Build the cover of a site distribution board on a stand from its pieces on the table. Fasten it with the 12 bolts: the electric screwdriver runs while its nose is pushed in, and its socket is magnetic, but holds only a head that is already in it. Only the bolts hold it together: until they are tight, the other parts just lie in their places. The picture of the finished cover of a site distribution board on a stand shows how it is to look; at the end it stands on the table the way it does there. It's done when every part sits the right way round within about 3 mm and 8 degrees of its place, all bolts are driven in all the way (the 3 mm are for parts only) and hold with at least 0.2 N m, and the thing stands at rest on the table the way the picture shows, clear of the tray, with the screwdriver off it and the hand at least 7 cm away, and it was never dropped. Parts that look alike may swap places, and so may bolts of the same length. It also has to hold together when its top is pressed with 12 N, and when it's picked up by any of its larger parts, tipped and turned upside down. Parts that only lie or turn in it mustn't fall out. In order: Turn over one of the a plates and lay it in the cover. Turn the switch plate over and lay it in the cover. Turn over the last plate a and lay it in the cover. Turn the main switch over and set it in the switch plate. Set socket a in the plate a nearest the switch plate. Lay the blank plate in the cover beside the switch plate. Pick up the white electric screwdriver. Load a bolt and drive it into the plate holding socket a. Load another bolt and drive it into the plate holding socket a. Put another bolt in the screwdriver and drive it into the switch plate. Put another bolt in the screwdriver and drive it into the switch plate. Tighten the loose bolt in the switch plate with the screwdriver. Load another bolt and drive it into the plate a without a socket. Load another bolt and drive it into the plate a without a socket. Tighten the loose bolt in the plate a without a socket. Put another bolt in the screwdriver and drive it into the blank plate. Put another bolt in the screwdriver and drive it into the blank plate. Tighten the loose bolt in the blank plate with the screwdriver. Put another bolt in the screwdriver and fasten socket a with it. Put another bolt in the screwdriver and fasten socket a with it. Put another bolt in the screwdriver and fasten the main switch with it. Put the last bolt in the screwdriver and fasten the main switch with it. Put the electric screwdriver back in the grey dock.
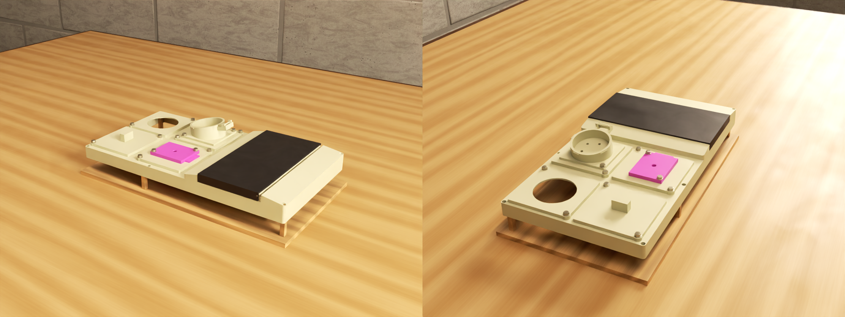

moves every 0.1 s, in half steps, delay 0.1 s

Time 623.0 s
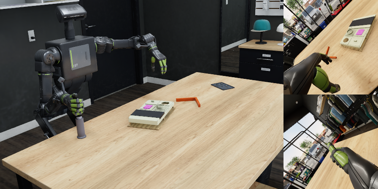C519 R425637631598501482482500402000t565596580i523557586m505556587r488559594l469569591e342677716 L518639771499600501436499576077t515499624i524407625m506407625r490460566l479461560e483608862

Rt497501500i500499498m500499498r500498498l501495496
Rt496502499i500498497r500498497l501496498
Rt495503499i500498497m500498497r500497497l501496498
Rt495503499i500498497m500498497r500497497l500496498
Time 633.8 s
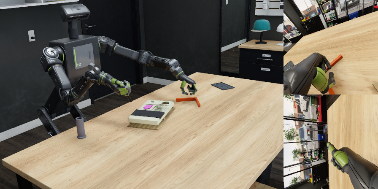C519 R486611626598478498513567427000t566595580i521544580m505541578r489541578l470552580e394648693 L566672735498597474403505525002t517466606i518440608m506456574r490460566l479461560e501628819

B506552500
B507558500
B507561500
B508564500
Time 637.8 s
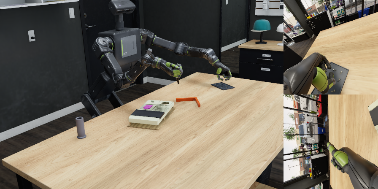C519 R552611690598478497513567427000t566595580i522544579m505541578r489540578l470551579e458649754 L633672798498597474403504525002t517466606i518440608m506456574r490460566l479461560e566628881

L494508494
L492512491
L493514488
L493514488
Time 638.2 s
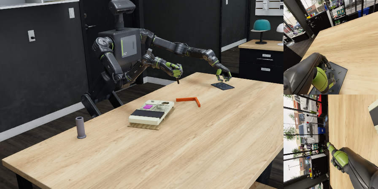C519 R552611690598478497513567427000t566595580i522544579m505541578r489540578l470551579e458649754 L632674796498597474403504526002t517466606i518440608m506456574r490460566l479461560e565629879

L495510491
hold
L497498499
hold
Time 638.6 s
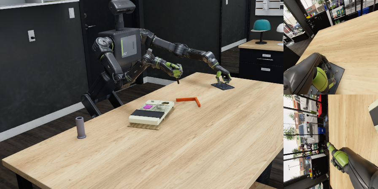C519 R552611690598478497513567427000t566595580i522544579m505541578r489540578l470551579e458649754 L631677795498597474403504525002t517466606i518440608m506456574r490460566l479461560e565630877

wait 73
L498500501
L498506497500498500500
L496514493498496501500
L495518491497496499500
L496520493499496498500
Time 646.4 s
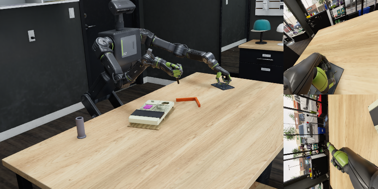C519 R552611690598478497513567427000t566595580i522544579m505541578r489540578l470551579e458649754 L631679793498596473403504524002t517466606i518440608m506456574r490460566l479461560e564631875

L497520495
L496516498500498500500
L498512501
L499508503
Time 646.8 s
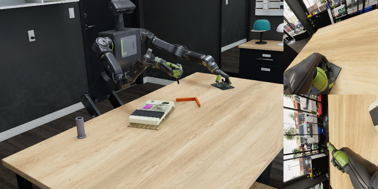C519 R552611690598478497513567427000t566595580i522544579m505541578r489540578l470551579e458649754 L631683792498596473403505522002t517466606i518440608m506456574r490460566l479461560e563632874

L499504503
L499506503
hold
hold
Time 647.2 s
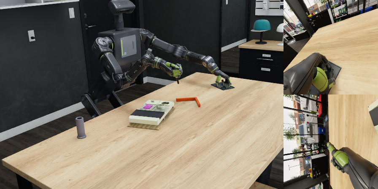C519 R552611690598478497513567427000t566595580i522544579m505541578r489540578l470551579e458649754 L631684792498596473403505522002t518466606i518440608m506456574r490460566l479461560e563633873

hold
Lt500495500i500505500
hold
hold
Li501505500
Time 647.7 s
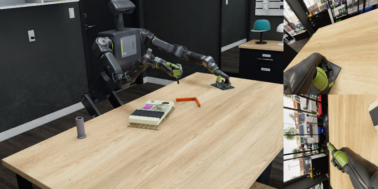C519 R552611690598478497513567427000t566595580i522544579m505541578r489540578l470551579e458648754 L631684792498596473402504522000t518462606i519445608m506456574r490460566l479461560e563632873

hold
Lt499503500i500501500
Lt499499499i500502498m500500499r500500499l500500499
Li500503498m500500497r500500497l500500497
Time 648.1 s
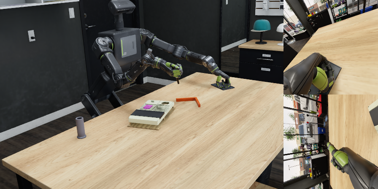C519 R552611690598478497513567427000t566595580i522544579m505541578r489540578l470551579e458648754 L631684792498596473402504522000t518462605i519447608m506456574r490460566l479461560e563632873

Lt500498500l501500497
Lm500500497r500500497
Lm500500497r500500497l500499498
Lm500500497
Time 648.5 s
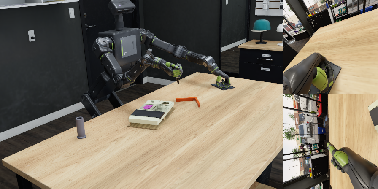C519 R552611690598478497513567427000t566595580i522544579m505541578r489540578l470551579e458649754 L631684792498596473402504522000t518461606i519448607m506456570r490460562l479461556e563633873

Li500502499r500499498l500499498
hold
Lm500500499r500499499
hold
Lt500498499
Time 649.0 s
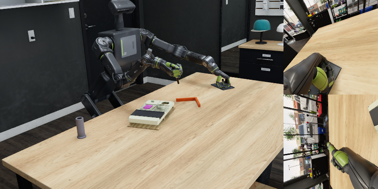C519 R552611690598478497513567427000t566595580i522544579m505541578r489540578l470551579e458649754 L631684792498596473402504522000t518461606i519448607m507456567r490459560l479460554e563633873

L497500502
L497496502
L497490502
L498484501
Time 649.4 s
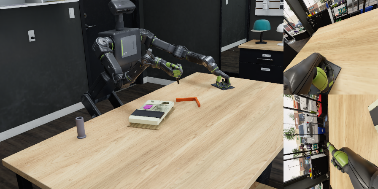C519 R552611690598478497513567427000t566595580i522544579m505541578r489540578l470551579e458649754 L631684792498596473402504522000t518461606i519448607m507456567r490459560l479460554e563632873

L500478500
L498476501
L498480504
L498486504
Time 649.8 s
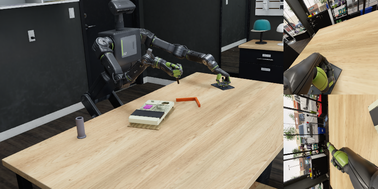C519 R552611690598478497513567427000t566595580i522544579m505541578r489540578l470551579e458649754 L631680792499596473402505522000t518461606i519448607m507456567r490459560l479460554e563631874

hold
hold
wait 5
L496496500
L488496496498500501500
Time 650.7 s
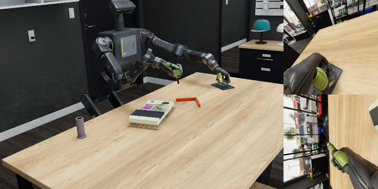C519 R552611690598478497513567427000t566595580i522544579m505541578r489540578l470551579e458649754 L631679792499596473403505522000t518461606i519448607m507456567r490459560l479460554e563631874

L475494490494500501500
L460490480491500501500
L445488468488500503500
L432488457483498503500e493516504
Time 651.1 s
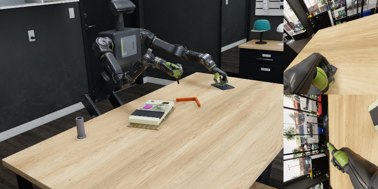C519 R552611690598478497513567427000t566595580i522544579m505541578r489540578l470551579e458649754 L625678789498595468402505521000t518461606i519448607m507456567r490459560l479460554e563633876

L423490451482498504500i500501500
L421492452482500504500
L421492455482500504500t500497499
L423488456482500504500i500502499
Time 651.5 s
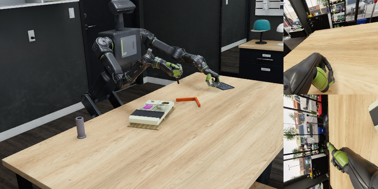C519 R552611690598478497513567427000t566595580i522544579m505541578r489540578l470551579e458649754 L609676778496590456402505520000t518461606i519448608m507456567r490459560l479460554e561638877

L425486454482500502500
L420486450482500502500e481522481
L420488450482500504500
L420492453482500504500
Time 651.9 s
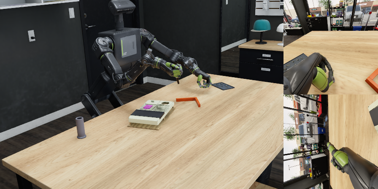C519 R552611690598478497513567427000t566595580i522544579m505541578r489540578l470551579e458649754 L590673765494582443402506519000t518461606i519448608m507456567r490459560l479460554e556645873

L422496457482500504500
L424494460482500504500
L425492459482498504500e467526473
L422490454482498504500
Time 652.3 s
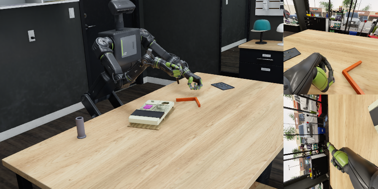C519 R552611690598478497513567427000t566595580i522544579m505541578r489540578l470551579e458649754 L575672756492574433402505518000t518461606i519448608m507456567r490459560l479460554e550650870

L421488452482500502500
L422488454482500502500e459522464
L428488460483500503500
L435488463483500503500
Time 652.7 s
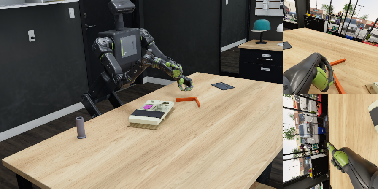C519 R552611690598478497513567427000t566595580i522544579m505541578r489540578l470551579e458649754 L558670745491564424401505516000t518461606i519448608m507456567r490459560l479460554e542656862

L448488469485500502500
L464490480489500502500
L480494491e493500488
hold
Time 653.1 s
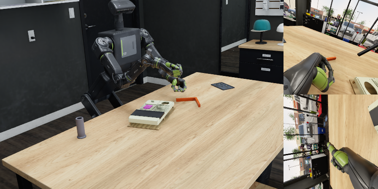C519 R552611690598478497513567427000t566595580i522544579m505541578r489540578l470551579e458649754 L548668739490557418401505516000t518461606i519448608m507456567r490459560l479460554e534659857

hold
hold
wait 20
Lt501497498
hold
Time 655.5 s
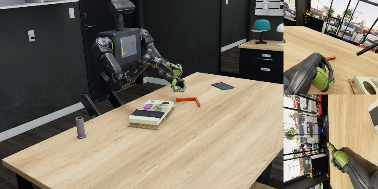C519 R552611690598478497513567427000t566595580i522544579m505541578r489540578l470551579e458649754 L548668738490557418401505516000t518461606i519448608m507456567r490459560l479460554e534659856

hold
hold
hold
hold
hold
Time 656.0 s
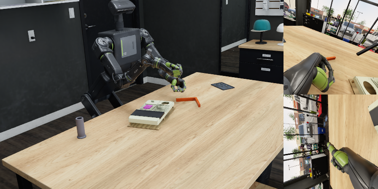C519 R552611690598478497513567427000t566595580i522544579m505541578r489540578l470551579e458649754 L548668738490557418401505516000t518461606i519448608m507456567r490459560l479460554e534659856

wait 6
Lt500497498
hold
hold
hold
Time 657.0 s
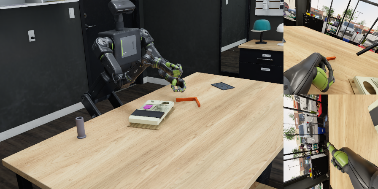C519 R552611690598478497513567427000t566595580i522544579m505541578r489540578l470551579e458649754 L548668738490557418401505516000t518461606i519448608m507456567r490459560l479460554e534659856

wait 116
R501500506501502502500 L501496502499498498500
R502506511502502503500e494502499 L501496502495496496500
R504516518502506508500e488504496 L501496502491490489500
R505526523503508512500 L500498504490486483500
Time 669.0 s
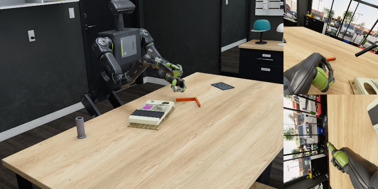C519 R552614691598481495509568428000t566595580i522544579m505541578r489540578l470551579e457649754 L549667738495555416401509512000t518461606i519448608m507456567r490459560l479460554e532660856

R508536528505510516500e495510508 L500496504488486481500
R509544534506512517500e494510506 L500498504487486482500
R509544534507512515500e493510507 L499496503489488486500
R509540534506510513500e493508504 L498496504492492491500
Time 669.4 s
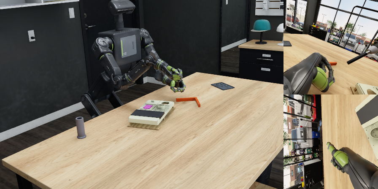C519 R554624697599492486496571430000t566595580i522544579m505541578r489540578l470551579e455652756 L549667738510547413403523501000t518461606i519448608m507456567r490459560l479460554e527663856

R508530528504506510500 L499496503496496493500
R506520522
R505510516501500502500
R502506511
